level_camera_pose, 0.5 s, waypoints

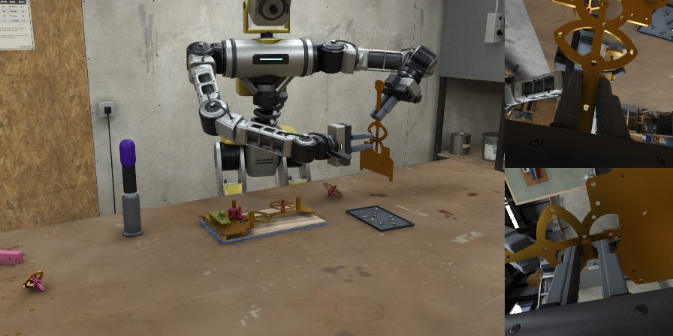R 323 301 1440, 91 -2 42, 2 100 1, 19. L 348 228 1444, -64 71 -30, 43 0 -91, 15. Base. Camera 450, 0 25 97, 100 1 0
R581575610591498542502600501019 L587557611436571470543500409015 B500500500

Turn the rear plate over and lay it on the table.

R583575611591498542501600501019 L587557611436571470543500409000
